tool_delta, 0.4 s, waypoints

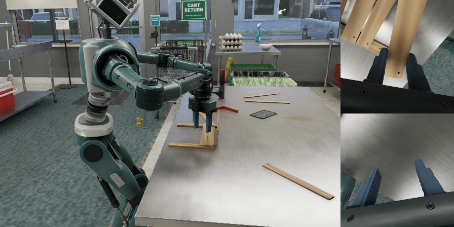R 119 458 1189, 0 100 0, 67 0 -74, 56. L 136 502 1595, -16 99 -2, -97 -16 -19, 30. Base. Camera 631, -1 32 95, 100 2 0

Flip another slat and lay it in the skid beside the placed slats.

R500500500500500501500 L490489521525499524470 B500500500
